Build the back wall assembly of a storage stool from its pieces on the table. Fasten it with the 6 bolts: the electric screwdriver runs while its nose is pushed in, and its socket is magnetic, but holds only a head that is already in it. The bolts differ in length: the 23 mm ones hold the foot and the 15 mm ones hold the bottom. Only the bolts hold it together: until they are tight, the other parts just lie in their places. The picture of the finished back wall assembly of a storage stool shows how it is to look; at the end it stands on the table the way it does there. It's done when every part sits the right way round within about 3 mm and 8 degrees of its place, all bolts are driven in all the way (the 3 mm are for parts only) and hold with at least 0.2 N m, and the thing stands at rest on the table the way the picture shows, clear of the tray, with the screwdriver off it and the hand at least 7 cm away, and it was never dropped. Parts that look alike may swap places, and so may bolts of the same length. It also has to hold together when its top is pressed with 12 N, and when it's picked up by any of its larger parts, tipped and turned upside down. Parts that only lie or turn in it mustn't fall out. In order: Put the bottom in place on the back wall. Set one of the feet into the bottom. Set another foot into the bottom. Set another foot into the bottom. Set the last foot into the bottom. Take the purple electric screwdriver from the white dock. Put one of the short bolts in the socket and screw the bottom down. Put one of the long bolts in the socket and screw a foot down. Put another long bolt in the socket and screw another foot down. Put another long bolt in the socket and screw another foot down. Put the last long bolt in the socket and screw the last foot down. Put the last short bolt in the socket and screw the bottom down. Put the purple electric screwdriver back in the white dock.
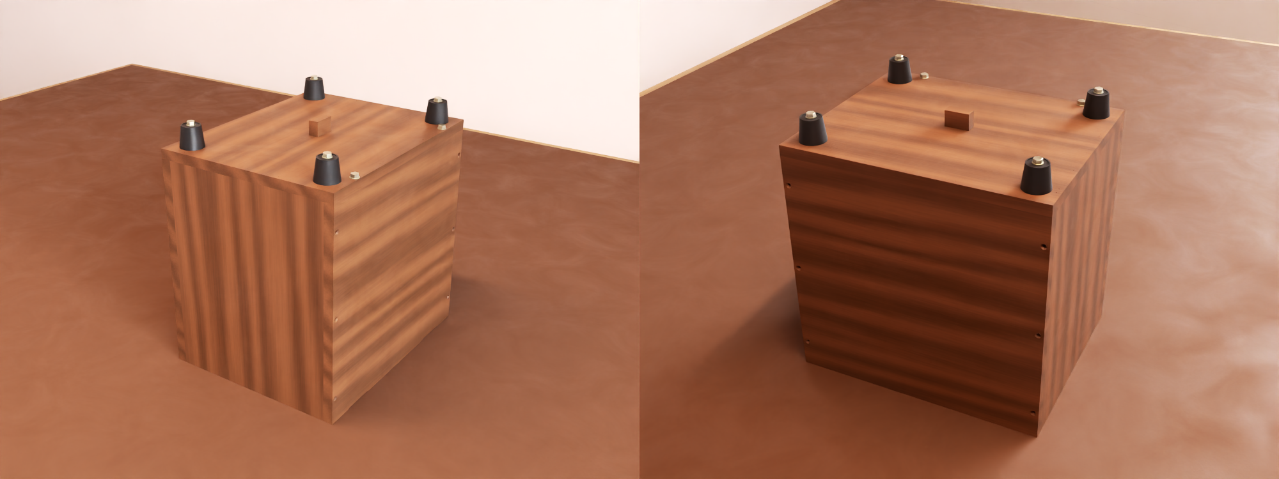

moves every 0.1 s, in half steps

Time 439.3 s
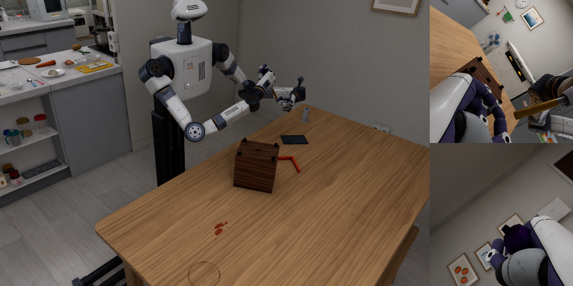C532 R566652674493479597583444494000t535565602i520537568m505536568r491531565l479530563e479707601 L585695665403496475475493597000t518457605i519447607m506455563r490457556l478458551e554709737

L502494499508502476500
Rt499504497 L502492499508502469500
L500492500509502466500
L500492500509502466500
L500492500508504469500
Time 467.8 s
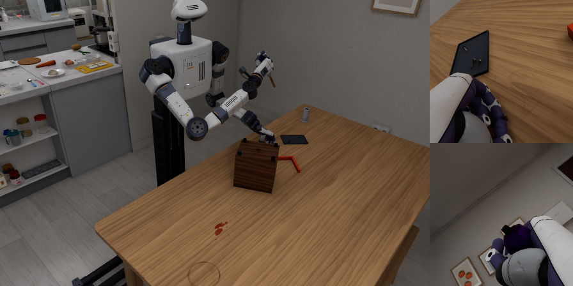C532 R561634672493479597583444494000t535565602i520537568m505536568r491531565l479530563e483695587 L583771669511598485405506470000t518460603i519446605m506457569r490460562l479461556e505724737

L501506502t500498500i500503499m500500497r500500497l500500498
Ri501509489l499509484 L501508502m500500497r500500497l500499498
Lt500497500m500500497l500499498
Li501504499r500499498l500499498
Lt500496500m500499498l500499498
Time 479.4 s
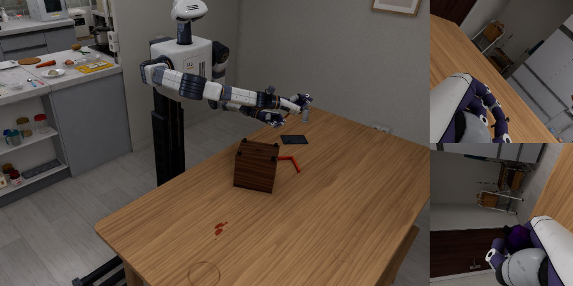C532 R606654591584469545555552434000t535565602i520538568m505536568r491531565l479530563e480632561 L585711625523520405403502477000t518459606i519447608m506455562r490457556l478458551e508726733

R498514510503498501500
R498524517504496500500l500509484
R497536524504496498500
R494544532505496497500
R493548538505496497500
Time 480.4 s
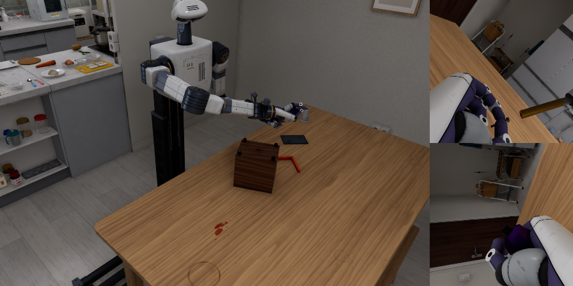C532 R604670603580464548560553440000t535565602i520537568m505536568r491532564l479530563e483647562 L585710625523520405403502477000t518459605i519447608m506455562r490457556l478458551e508726733

R497508506
hold
Lt501496497
L500498500
Rr498512488
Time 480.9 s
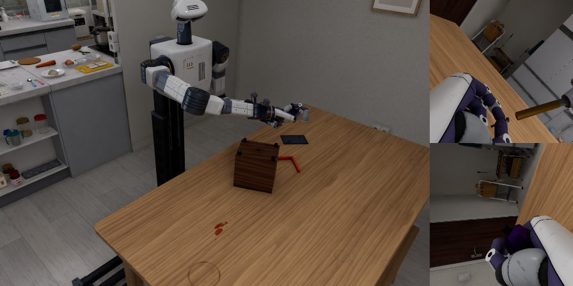C532 R604671604580464548559553440000t535565602i520537568m505536568r491532565l479530563e483648563 L585710625523520405403502476000t518459605i519447608m506455562r490457556l478458551e508726733

hold
hold
hold
hold
R500498500t498504498m500510490l499509484
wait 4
Ri501509489
hold
hold
hold
Rl500509484
L498498501498498501500
L497496499496496500500e493502495
L498492496493496499500
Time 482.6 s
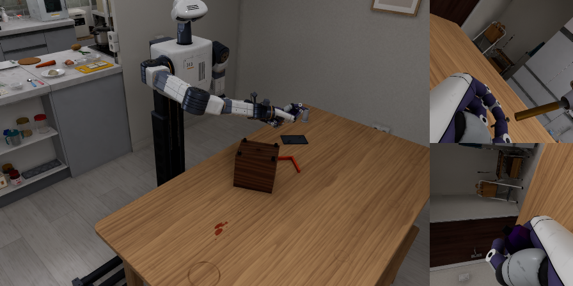C532 R604671604580464548559553440000t535565602i520538568m506536568r491532565l479530563e483648563 L585710625525518405403501475000t518459605i519447608m506455562r490457556l478458551e507726732

L499492494e504500495
Rt499504497 L499492494
Ri502509488 L499494494e513500500
L500494496
L504496498
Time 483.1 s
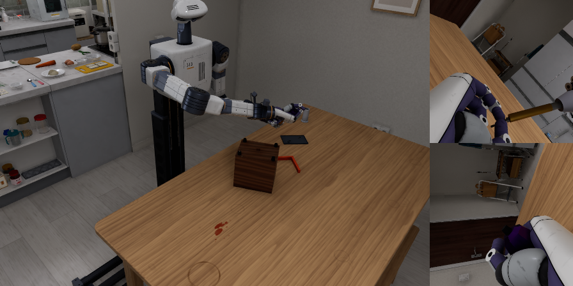C532 R604671604580464548559553440000t535565602i520538568m506536568r491531565l479530563e483648563 L585708624526516405403501474000t518459605i519447608m506455562r490457556l478458551e509726731

hold
L501498497
L498500496
Rm500509489 L501500497
L502500499503500501500
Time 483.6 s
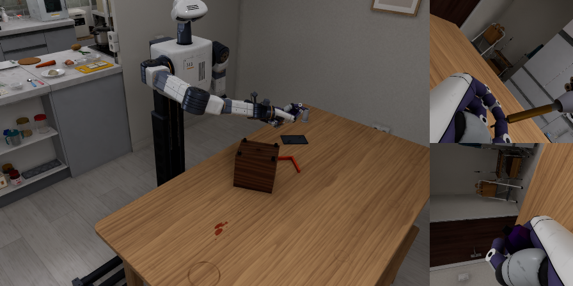C532 R603671604580464548559554440000t535565602i520538568m506536568r491531565l479530563e483648562 L585708623525516405403501474000t518460605i519447608m506455562r490457556l478458551e509726731

Rr499512488 L502500499508498503500
L499500498515498503500e519500497
L497498499526498507500
L498496501533500507500
Rl499509484 L499494503537500510500
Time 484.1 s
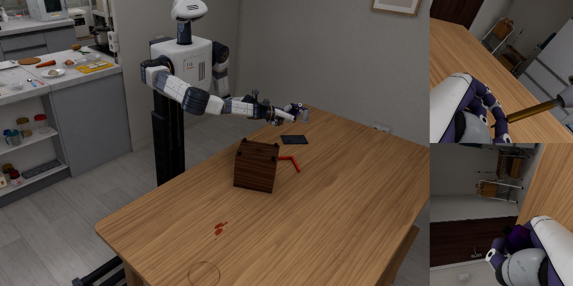C532 R603671604580464548560553440000t535565602i520538568m506536568r491532565l479530563e483648562 L585708623525535410404502473000t518460605i519447608m506455562r490457556l478458551e517726730

L498494501537498510500
L498492501534498509500
R500498500501500502500t499503498i501509488 L498494501526500507500
L498496501510500502500
L499500503497500499500
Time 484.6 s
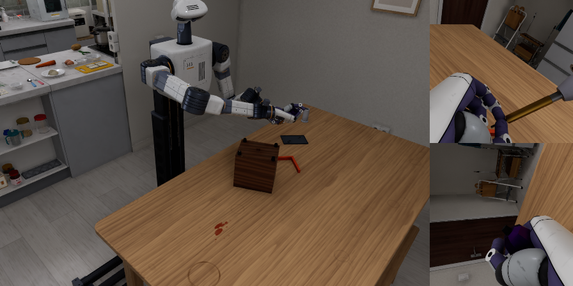C532 R604671604580464548559554440000t535565602i520537568m506536568r491532565l479530563e483648563 L585708624524553419404502473000t518460605i519447608m506455562r490457556l478458551e526725724

L497504504493500499500
L498506505495500498500
L499508507
L500508509
hold
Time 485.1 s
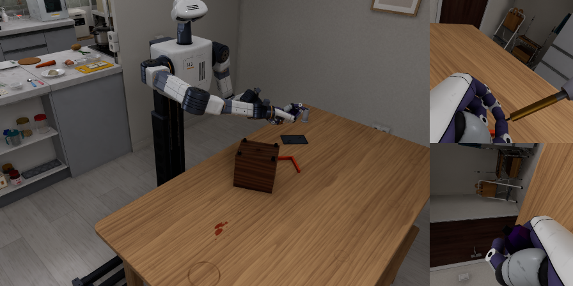C532 R604671604580464547559554440000t535565602i520537568m506536568r491532565l479530563e483648563 L585709625524551417404502473000t518460605i519447608m506455562r490457556l478458551e523725727

R500498500l500509484
Rm499510490
hold
hold
Rt498503499
hold
hold
Rr498512487
hold
hold
Rm500510489
hold
Rt499504497l499509484
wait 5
Rm501510490l500509484
Rr499512488
hold
Li501503498
Ri501509489
Rm500509489 Lt501496498
hold
Rm499509489
hold
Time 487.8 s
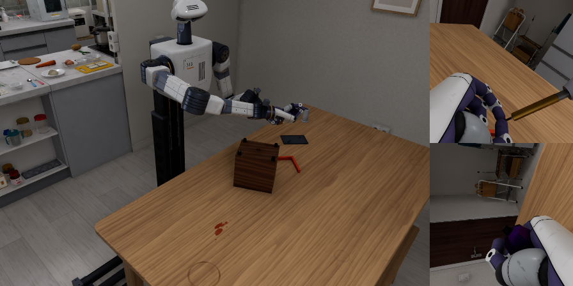C532 R604671604580464547559554440000t535565602i520538568m506536568r491531565l479530563e483648563 L585709626524551417404502473000t518460605i519447607m506455562r490457556l478458551e523725728

hold
hold
hold
hold
hold
hold
Rm500510490
hold
hold
hold
hold
hold
hold
Ri502509488
hold
hold
hold
hold
Rr498512488
hold
Rl499509484
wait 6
Ri501509488
Rm500509489l500509484
Rt499503498
Lt500497499i500502499
Lt500499500i500501500
Lt500501500i500499500
Rr499512488 Lt500504500i500496500
Lt500506500i499493500m500500501
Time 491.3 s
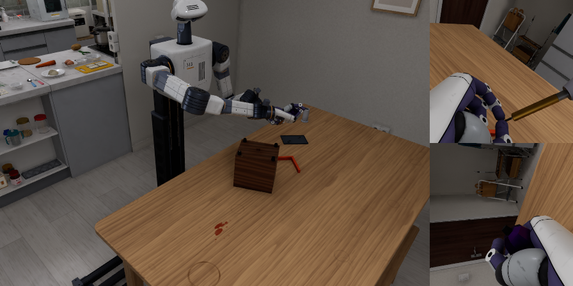C532 R604671604580464547559554440000t535565602i520537568m506536568r491531565l479530563e483648563 L585709626524551417404502473000t518461606i519445608m506455562r490457556l478458551e523725728

Lt500507500i499493500m500501505r500501502l500501501
Lm500501506r500502506l501502505
Lt499503501m500500506r500502504l501501504
Lm500500506r500501506l501501506
Lm500500505r500501505
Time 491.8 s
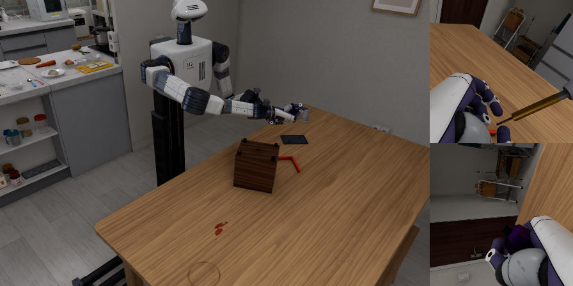C532 R604671604580464548559554440000t535565602i520537568m506536568r491532565l479530563e483648563 L585709626524551417404502473006t518468606i518438608m506456571r490459563l479460557e523725728

L498500501m500501504l501501503
Rt498504498 L499500503m500500502l500500501
Ri501509489 L497500506m500500501r500500501l500500501
R499496498 L498498513e503494519
R500492496 L495496516500502500500t500499500i500501500
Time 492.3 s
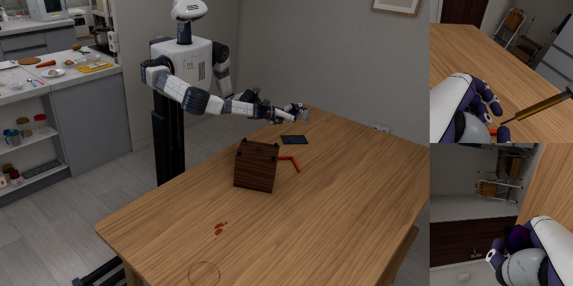C532 R604670604580464548559554440000t535565602i520538568m506536568r491532565l479530563e483648563 L584709627524551417404502473006t517468606i518438608m506456574r490460566l479461559e523725729

R502484490 L490496515503504501500
R501474484497498499500l499509484 L484496504508506503500
R498460479495496498500 L478494484515510503500
R494446476489494497500 L473492462522514504500
R490428476486492494500t499504498 L465494437531520507500
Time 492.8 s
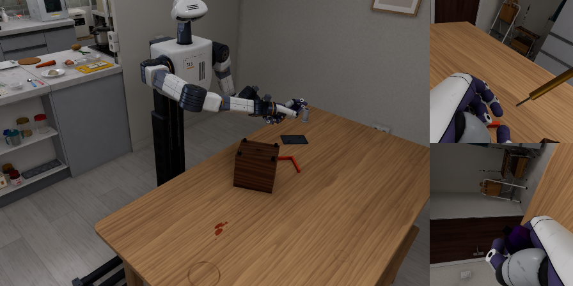C532 R603662599578465552562549439000t535565602i520538568m506536568r491532565l479530563e481644560 L579709624516561422402502481005t518467606i518439608m506456574r490460566l479461559e527724728

R484414479482488491500e469454480 L459498418538524507500e562498391
R481404481479486491500 L461498408541524506500
R477402483475484491500m499510490 L465500408540524504500
R474404480474484489500 L469500419535522502500e542474395
R471414479474484489500 L476500436528518501500e543470423
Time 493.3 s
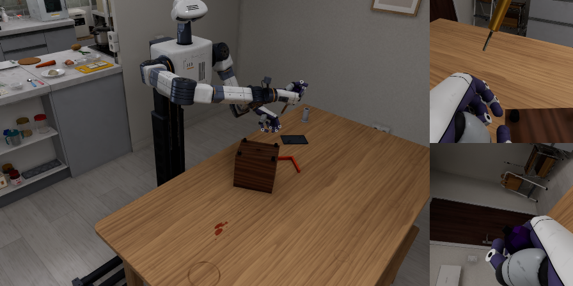C532 R597639595568470567574531440000t535565602i520538568m505536568r491532565l479530563e472635555 L570710604500583444400501501005t517467606i518439608m506456574r490460566l479461559e540721700

R463428477476484488500l500509484 L482500457519512501500e539472450
R456452476477484490500 L491500473512508501500e530478471
R452486473477484490500m500510490 L496500488
R451512471477484490500 L498498496
R455542469477486490500
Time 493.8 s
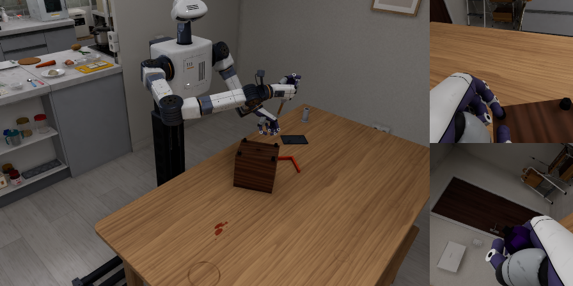C532 R586633589555479581583513446000t535565602i520538568m505536568r491532564l479530563e461653550 L568710599498587450400500506005t517467606i518439608m506456574r490460566l479461559e546717692

R458562472476486488500
R467580479476484488500t499504497
R472590485477484487500
R480588488480484488500i502509488
R485582490481486490500r498512488e502562538
